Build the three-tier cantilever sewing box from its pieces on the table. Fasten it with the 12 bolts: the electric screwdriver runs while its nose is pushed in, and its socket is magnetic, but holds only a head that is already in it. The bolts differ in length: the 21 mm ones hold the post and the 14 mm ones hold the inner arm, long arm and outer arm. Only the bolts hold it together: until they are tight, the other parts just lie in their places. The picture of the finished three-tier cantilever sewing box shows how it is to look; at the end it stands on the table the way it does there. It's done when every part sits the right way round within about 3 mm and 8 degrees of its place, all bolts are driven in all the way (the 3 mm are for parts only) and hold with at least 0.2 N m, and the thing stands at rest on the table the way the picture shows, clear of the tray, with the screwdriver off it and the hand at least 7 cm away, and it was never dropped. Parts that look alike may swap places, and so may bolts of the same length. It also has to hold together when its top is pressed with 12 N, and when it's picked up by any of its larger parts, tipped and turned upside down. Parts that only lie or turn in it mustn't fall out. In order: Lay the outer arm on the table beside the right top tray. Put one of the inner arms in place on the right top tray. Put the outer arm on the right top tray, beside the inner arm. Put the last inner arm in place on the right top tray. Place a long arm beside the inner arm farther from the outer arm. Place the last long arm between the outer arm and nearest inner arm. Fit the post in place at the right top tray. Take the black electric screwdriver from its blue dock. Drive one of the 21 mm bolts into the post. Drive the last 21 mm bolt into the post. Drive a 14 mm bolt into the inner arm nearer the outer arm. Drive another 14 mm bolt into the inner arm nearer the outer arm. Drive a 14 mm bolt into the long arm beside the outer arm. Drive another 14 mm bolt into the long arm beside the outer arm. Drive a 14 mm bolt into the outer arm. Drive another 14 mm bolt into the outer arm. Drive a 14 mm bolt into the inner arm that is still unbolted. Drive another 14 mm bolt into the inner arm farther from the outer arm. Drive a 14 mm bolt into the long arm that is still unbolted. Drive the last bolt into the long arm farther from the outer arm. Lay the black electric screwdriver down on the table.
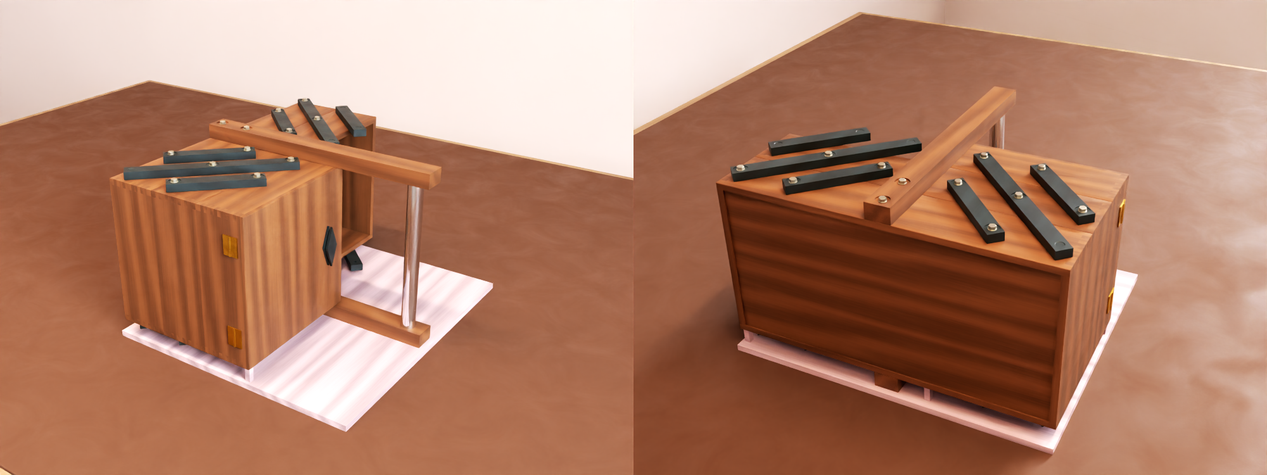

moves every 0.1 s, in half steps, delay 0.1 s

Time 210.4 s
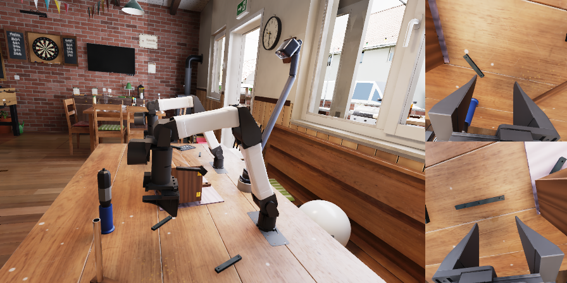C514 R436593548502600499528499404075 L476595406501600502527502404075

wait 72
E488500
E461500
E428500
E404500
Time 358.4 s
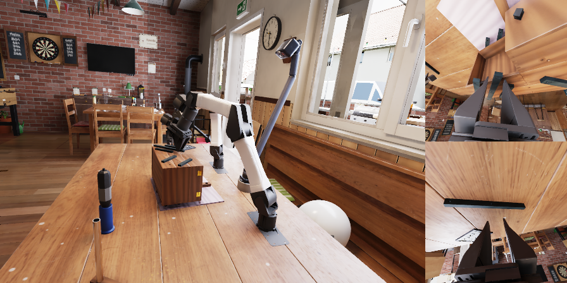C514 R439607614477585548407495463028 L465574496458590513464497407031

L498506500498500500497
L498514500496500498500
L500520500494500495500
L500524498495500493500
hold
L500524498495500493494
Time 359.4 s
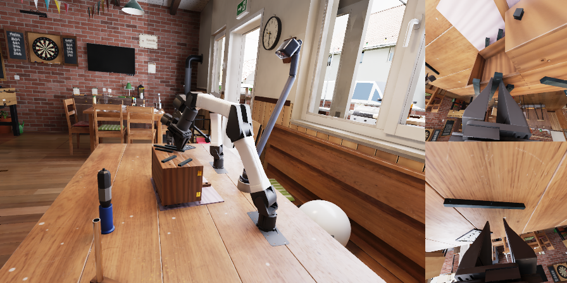C514 R439607614477585548407495463028 L465574496458590513464496407016

hold
L496514502498500498493
L496512502498500498493
L496512502498500498494
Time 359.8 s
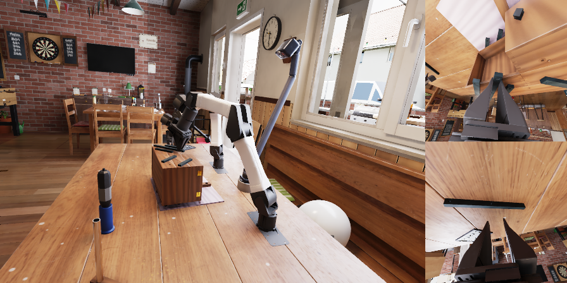C514 R439607614477584548407495464028 L465574496458590513464496407013

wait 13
L496504500498500500500
L498480498502500504500
L502462496505500509500
L503456494
R505500507 L502462496
L498476502503500506500
L493488505502500504500
L491490505
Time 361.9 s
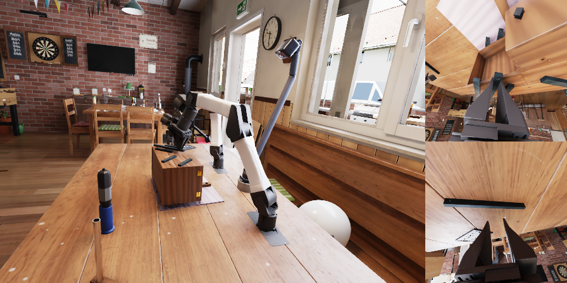C514 R439607614477584548407495464028 L465574496457589513463497407013

hold
hold
hold
hold
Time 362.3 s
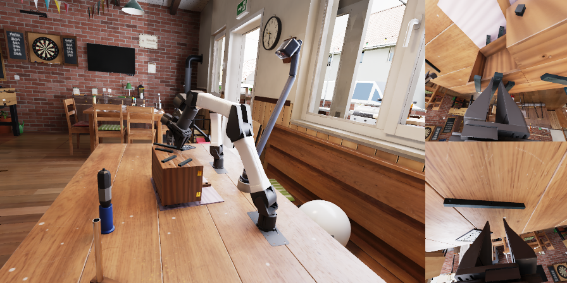C514 R439607614477584548407495464028 L465573497457589515463497407013

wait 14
L500502504500500498500
L503504506502502496500
L503506508
L503510508500502496500
L501512508
L501516506499502494500
L504524504497502492500
L506530503495502489500
hold
L506524503497502492515
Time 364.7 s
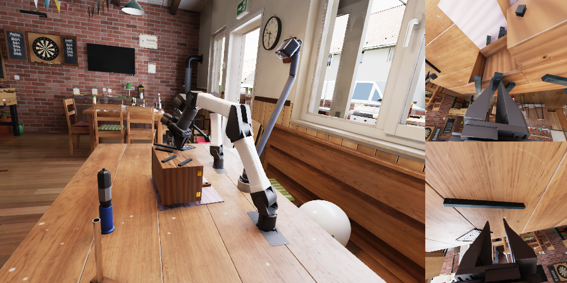C514 R439607614477584548407495464028 L465574497458590514463497407013

L506512503499502494513
L504502500500500498500
L504498502
L502496502502500500500
hold
hold
hold
L502496502
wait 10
L502496502502500500505
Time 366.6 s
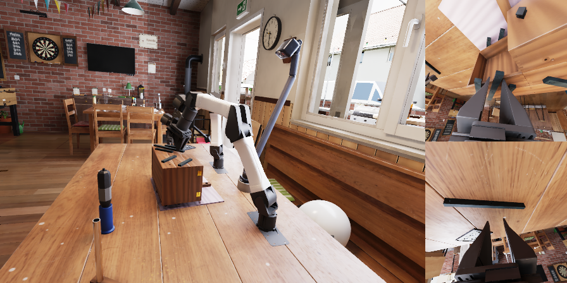C514 R439607614477584548407495464028 L465574497458590514463498407026

L502492500502500502500
L500490498500500502500
L500498500500500500497
L500506502498500500500
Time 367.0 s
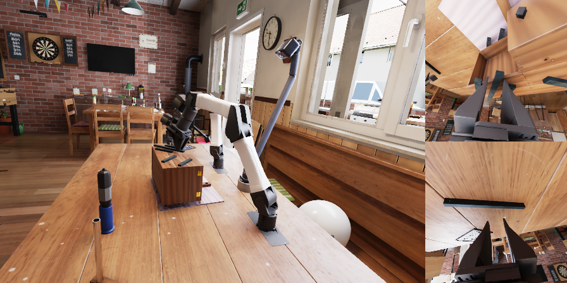C514 R439607614477584548407495464028 L465574497458590514463497407028

L500512500496500498500
L500516498496500496500
L500518498
L500516498496500496494
L502514500
L500512500496500498494
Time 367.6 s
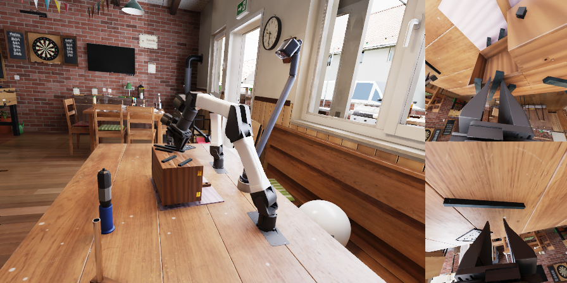C514 R439607614477584548407495464028 L465574497458590514463497407022

hold
L498510500498500498497
hold
L498508502498500498493
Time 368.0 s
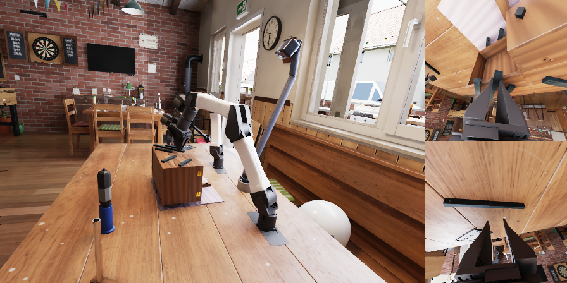C514 R439607614477584548407495464028 L465574497458590514463497407014

L500508504498500498493
L500508504498500498494
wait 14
L502494500502500502500
L504472496503500506500
L507462495505500509500
L509458493
L507456491505500511500
L503458488501500510500
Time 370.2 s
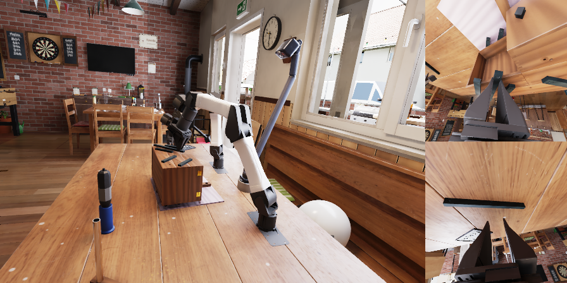C514 R439607614477584548407495464028 L465574497458590514463497407013

L501462488
L499470488499500510500
hold
hold
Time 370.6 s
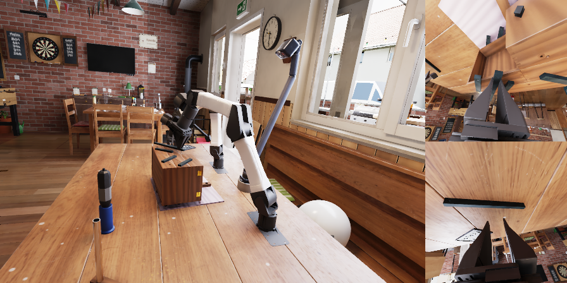C514 R439607614477584548407495464028 L465572496456589514463497407013

L501472492499502508500
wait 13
L502482498502502504500
L501494506504502500500
L501500510504502498500
L501502512
hold
L501504510504502498500
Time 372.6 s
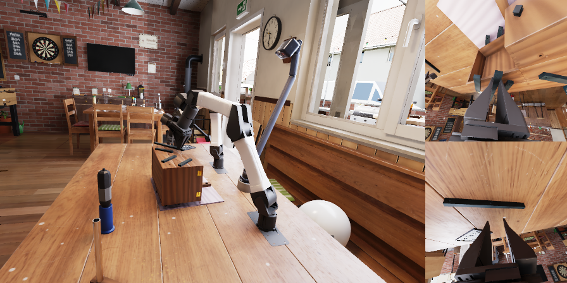C514 R439607614477584548407495464028 L465572497457589514463497407013

L499510510502502496500
L499516508500502496500
L501524506499502494500
L504532504497502490500
L506536505495502489500
L506536505495502489514
L504528502497502492500
L504516502499502494500
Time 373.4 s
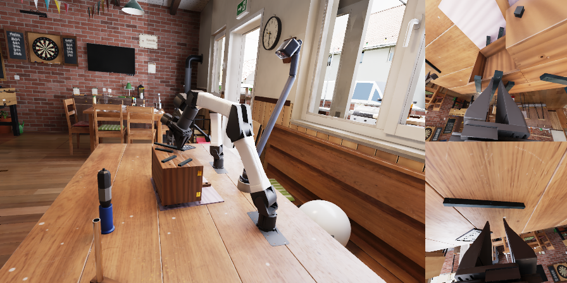C514 R439607614477584548407495464028 L466573497458589514463497407025

L502508502500502496500
L502506504500502498500
L502504504
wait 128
R512506499497486488500
R521510490492466477500
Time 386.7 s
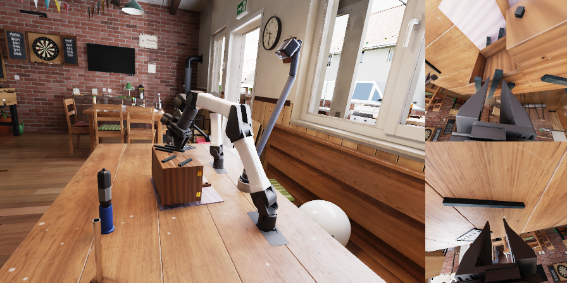C514 R439607614477584548407495464028 L465573497458589514463497407027

R532514485485444464500
R540514480481424454500
R544512482475410447500
R546506482473400447500
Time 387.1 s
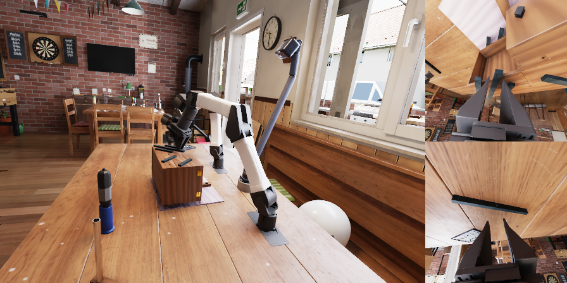C514 R442608613479589541416505447028 L465573497458589514463497407027

R550502483469394449500
R552498483467390452500
R552494483464390458500
R548490485461392464500
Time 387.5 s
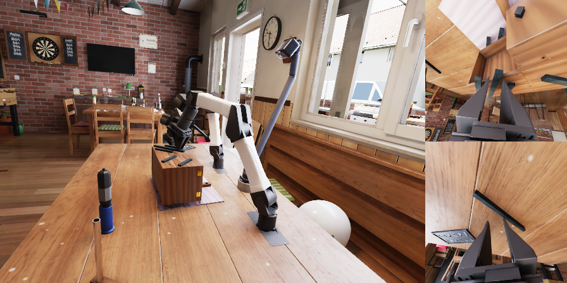C514 R447608612485596524447512416028 L465573497458589514463497407027

R539492488463404470500
R531498491466418479500
R525516492
R519536494483464490500
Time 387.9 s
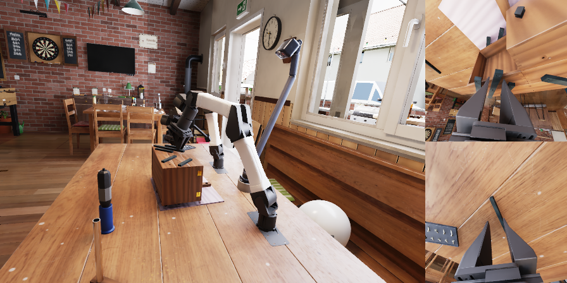C514 R452607611492600506485504401028 L465573497458589514463497407027

R515544495489482493500
R513548493
R513546493
hold
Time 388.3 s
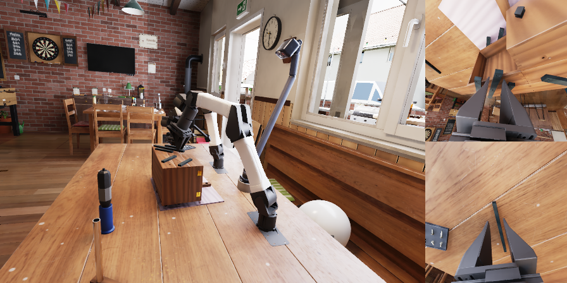C514 R454611610495600500495500400028 L465573497458589514463497407027

hold
hold
hold
hold
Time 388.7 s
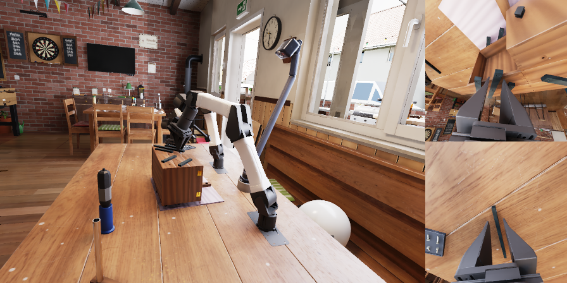C514 R454613610495600500495500400028 L465573497458589514463497407027

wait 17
R504520500498500498500
R506530505500504498500
R506540505502504496500
R504548500
R504550498
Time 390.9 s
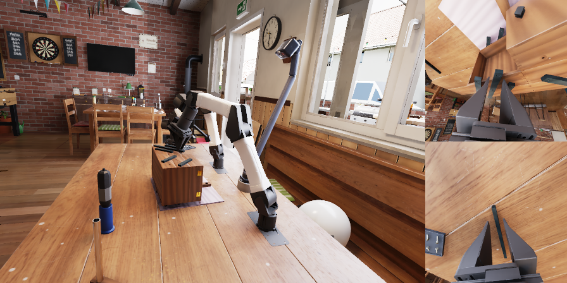C514 R454614610495600500495500400028 L465573497458589514463497407027

R502548498
R502540498
hold
R502524500500502496500
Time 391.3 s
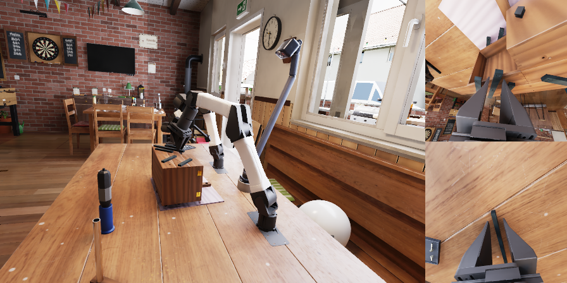C514 R454619610496600500494500400028 L465573497458589514463497407027

R502520500
R502520500500502496472
hold
hold
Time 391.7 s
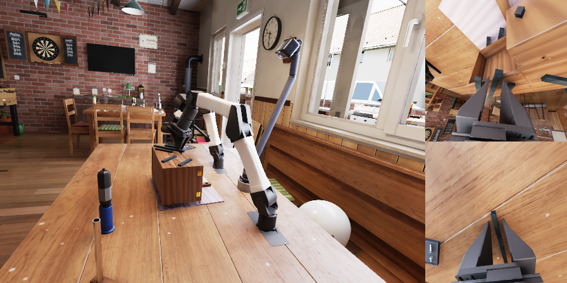C514 R454619610496600501494500400007 L465573497458589514463497407027

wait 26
R502508500 L502502500
R500476500502502500500 L508494499499502494500
R498442500502500502500 L514486497
R495422491498496504500 L514478499
R486402480495488510500 L508476505501504494500
